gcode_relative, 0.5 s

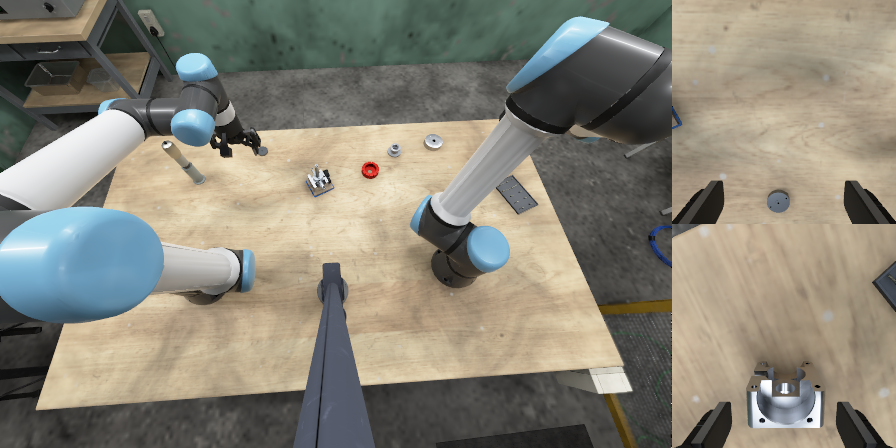R 531 -688 81, 0 1 -100, -93 37 1, 77. L 438 271 191, 0 0 -100, 0 100 0, 85. Camera -103 -4 839, 38 -2 -92, -6 -100 0

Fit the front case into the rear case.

T1 G91 G1 X-0.3 Y0.1 Z-14.1
